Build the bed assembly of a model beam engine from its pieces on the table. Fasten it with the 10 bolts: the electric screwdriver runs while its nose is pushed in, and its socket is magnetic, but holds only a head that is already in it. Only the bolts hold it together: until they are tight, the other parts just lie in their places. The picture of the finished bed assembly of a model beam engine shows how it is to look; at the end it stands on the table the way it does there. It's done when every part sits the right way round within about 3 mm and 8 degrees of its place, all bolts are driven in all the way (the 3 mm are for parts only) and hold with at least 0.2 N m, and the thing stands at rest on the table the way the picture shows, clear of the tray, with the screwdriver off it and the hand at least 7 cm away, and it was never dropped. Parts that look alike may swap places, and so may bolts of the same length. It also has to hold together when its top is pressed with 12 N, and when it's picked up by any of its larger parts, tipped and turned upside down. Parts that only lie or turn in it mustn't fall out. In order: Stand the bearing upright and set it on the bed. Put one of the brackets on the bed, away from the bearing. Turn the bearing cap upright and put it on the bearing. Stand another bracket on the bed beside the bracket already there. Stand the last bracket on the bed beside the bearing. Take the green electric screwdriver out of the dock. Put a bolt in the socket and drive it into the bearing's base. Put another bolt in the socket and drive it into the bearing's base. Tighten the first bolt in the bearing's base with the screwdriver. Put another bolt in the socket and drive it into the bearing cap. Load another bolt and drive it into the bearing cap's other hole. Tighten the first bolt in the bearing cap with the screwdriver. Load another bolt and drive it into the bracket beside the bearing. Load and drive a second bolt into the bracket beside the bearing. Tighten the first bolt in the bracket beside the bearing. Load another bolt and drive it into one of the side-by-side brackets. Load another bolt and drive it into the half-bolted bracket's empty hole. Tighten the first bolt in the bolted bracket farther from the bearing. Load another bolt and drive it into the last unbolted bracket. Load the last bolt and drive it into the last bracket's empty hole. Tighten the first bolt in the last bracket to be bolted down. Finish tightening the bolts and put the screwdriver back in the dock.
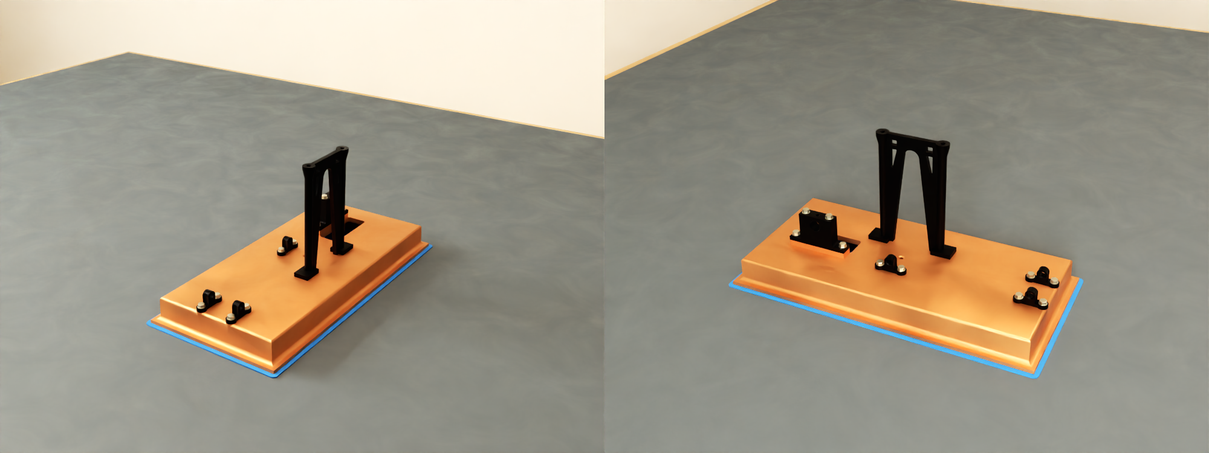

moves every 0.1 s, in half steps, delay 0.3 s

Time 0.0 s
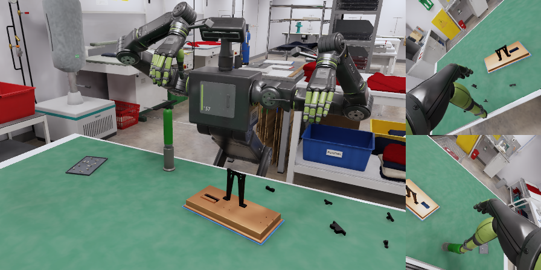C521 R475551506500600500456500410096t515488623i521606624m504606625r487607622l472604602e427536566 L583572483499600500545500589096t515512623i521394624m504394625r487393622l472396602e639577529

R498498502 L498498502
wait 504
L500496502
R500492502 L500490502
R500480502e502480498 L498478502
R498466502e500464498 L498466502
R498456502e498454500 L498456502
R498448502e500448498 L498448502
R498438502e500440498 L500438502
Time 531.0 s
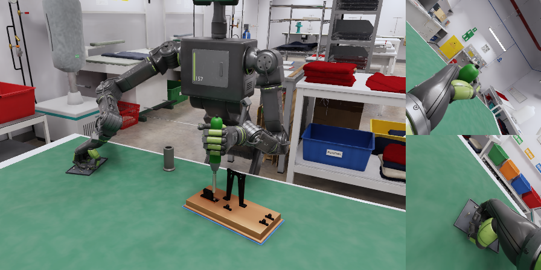C521 R391641519500600500401500513003t517534607i519560608m507543572r490541564l478540558e398583589 L494579454402491484482514597000t536438603i520464571m506465570r491470567l479471565e573621543

R501474506 Lr498488483
R502474513
R503478515 Ll499490482
R503484515e490488508 Lm499490485
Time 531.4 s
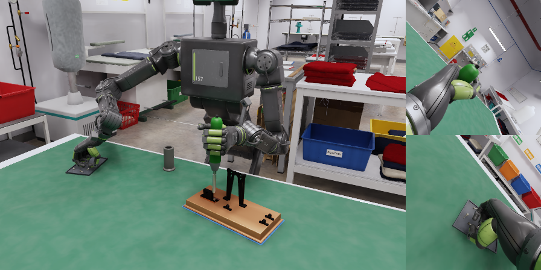C521 R391638519500600500401499513003t517533607i519560608m506543574r490540566l478539559e397582590 L494579454402491484482514597000t536438603i520464571m506465570r491470567l479471565e573621543

R502492511l501500501
Ll500490482
Lr499488483
Lm500490485
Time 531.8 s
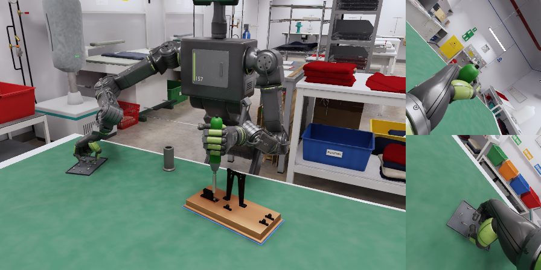C521 R392635522499600500401499513003t517533607i519560608m506543574r490540566l478539559e395580592 L494579454402491484482514597000t536438603i520464571m505465570r491470567l478471565e573621543

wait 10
Lr499488483
hold
hold
hold
hold
Li502491487
hold
hold
hold
hold
Li501491487
hold
hold
hold
hold
R500500498500496500500
R501508492500488500500
R503514486498484500500
R504518487498484500500
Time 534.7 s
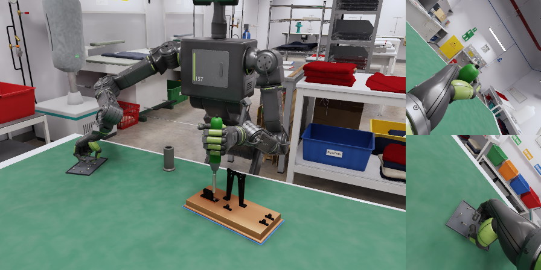C521 R392635522500600500401500512003t517533607i519560608m506543574r490540566l479539560e395580592 L494579454402491484482514597000t536438603i520464571m505465570r491470567l479471565e573621543

R504518491500490500500
R503514496500496500500
R502508500 Ll500490482
hold
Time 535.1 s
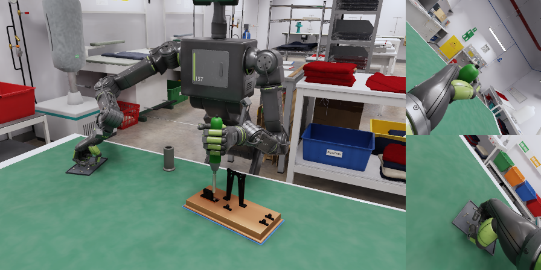C521 R392639519500600500400500502003t517533607i519560608m506543574r490540566l479539560e396580592 L494579454402491484482514597000t536438603i520464571m505465570r491470567l479471565e573621543

hold
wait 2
R500498500
R500502500
Lr499488483
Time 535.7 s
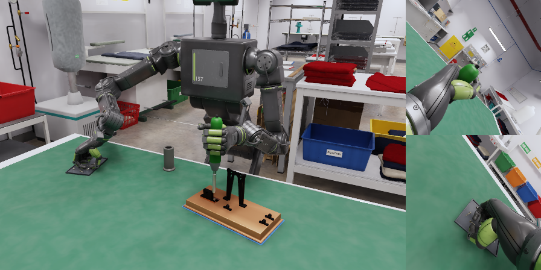C521 R392641518500600500400500501003t517533607i519560608m506543574r490540566l479539560e396581592 L494579454402491484482514597000t536438603i520464571m505465570r491470567l479471565e573621543

R502502502t500501500i500498500
R502502502t500505500i500495500
Ri500495500
Ri500495500
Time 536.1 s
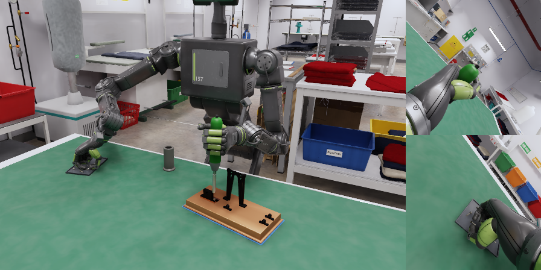C521 R392641518500600500400500501003t517533607i519560608m506543574r490540566l479539560e396582591 L494579454402491484482514597000t536438603i520464571m505465570r491470567l479471565e573621543

Ri501495500
R502502502t500501500
Rt500498499i500499499
Rt500501498i500497498m500500499r500500498l500500498
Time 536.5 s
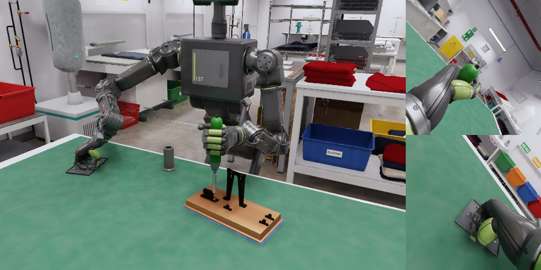C521 R392642518500600500400500501000t518538607i519554608m506543574r490540566l479539560e396582592 L494579454402491484482514597000t536438603i520464571m505465570r491470567l479471565e573621543

Rt500502498m500500497r500500497l500500497
R502502500
Rm500500497r500500497l500500497
Rm500500497r500500497
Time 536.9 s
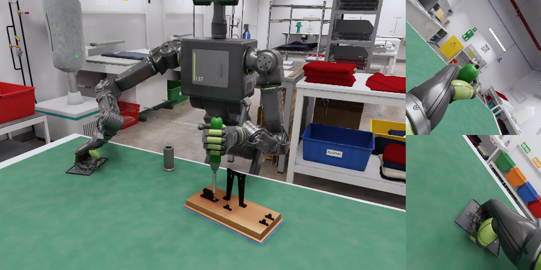C521 R392642518500600500400500501000t517538606i519552607m506543573r490540565l479539558e396582592 L494579454402491484482514597000t536438603i520464571m505465570r491470567l479471565e573621543

Rm500500497l500501498
Rm500500497r500501498l500501498
R502502502r500501498
Rm500501498l500501499
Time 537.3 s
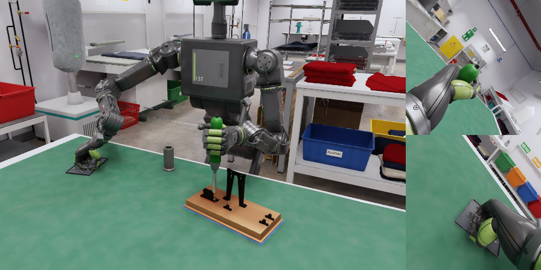C521 R392642518500600500400500501000t517538606i519552607m506543569r490540561l479539555e397582591 L494579454402491484482514597000t536438603i520464571m505465570r491470567l479471565e573621543

Rr499501499
hold
hold
Re553588522
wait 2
R499504506
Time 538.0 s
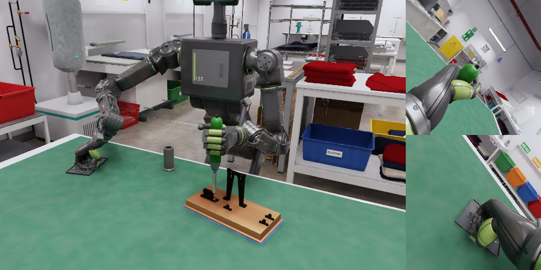C521 R392642518500600499400500500000t517538606i519552607m506544566r490542559l478541554e400587592 L494579454402491484482514597000t536438603i520464571m505465570r491470567l479471565e573621543

hold
hold
Ri500498500
hold
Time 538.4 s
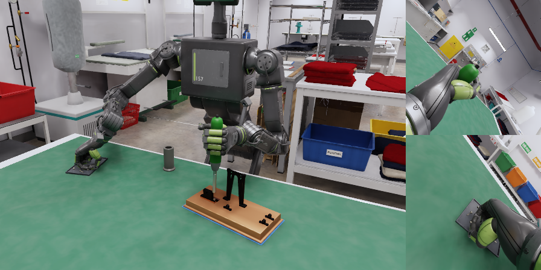C521 R392642518500600499400500501000t517538606i519551606m506544566r490542559l478541554e403593594 L494579454402491484482514597000t536438603i520464571m505465570r491470567l479471565e573621543

hold
hold
hold
Li501491486
hold
hold
hold
hold
hold
Li501491487
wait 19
Rt501503499
hold
hold
hold
hold
hold
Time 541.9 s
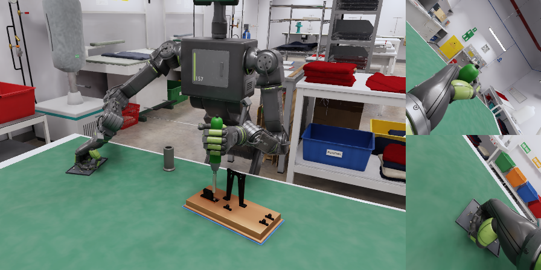C521 R392642518500600499400500501000t518537606i519551607m506544566r490542559l478541554e403593594 L494579454402491484482514597000t536438603i520464570m505465570r491470567l479471565e573621543

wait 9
R502498502t500502500i500499500 L501490504
R504482501498498498500m500500501 L502472509
R511464498495494493500t500501500r500500501l501500501 L503450515e492498488
R521456494488490486500i500499500m500499503r500499502l501499502 L505424519e488494475
R532460490484486479500r500499503 L506408521e487490459
R535466488482482474500m500500503l500499502 L506398521e485484447
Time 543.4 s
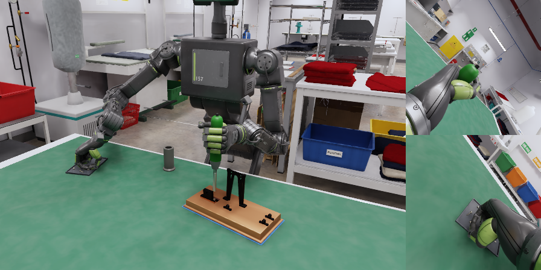C521 R393640518501600499400501500000t518538606i519551607m506544567r490542559l478541554e402592595 L494575455402491484482514597000t536438603i520464570m505465570r491470567l479471565e571621542

R535470486482482474500 L506398521
R535472486482482474500 L508396522m500490486
R535474486482482474500m500500501r500500501 L510400524500502498500
R535476488482482474500 L507398526
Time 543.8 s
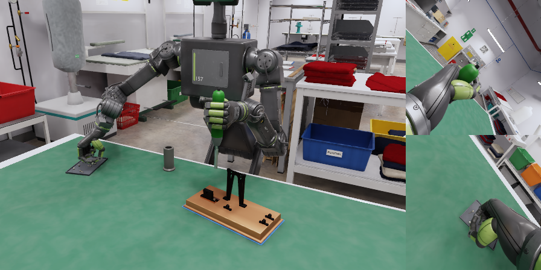C521 R400632515518598488402517487000t518538606i519551608m506543570r490541562l479539556e400590600 L495555459402491484483514597000t536438603i520464570m505465570r491470567l479471565e567618532

R537478488480482474500 L506396523
R539478487480484474500 L504396523
R539478489480484476500 L504398523e474422410
R539478489480484476500 L506398521
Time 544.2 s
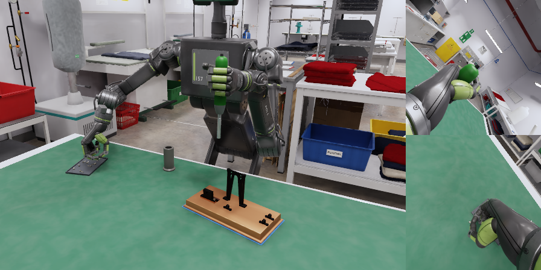C521 R409626511539590479410532470000t518538606i519551608m507544570r490541563l479539557e399590604 L496533464402492484483514598000t536438603i520464570m506465570r491470567l479471565e558610516

R539480489478484474500 L506400525498502498500i502491488
R539482489478484474500 L493408537
R538484491478484476500 L477420549500504498500
R538484491478484476500 L454444561500506498500e470424464
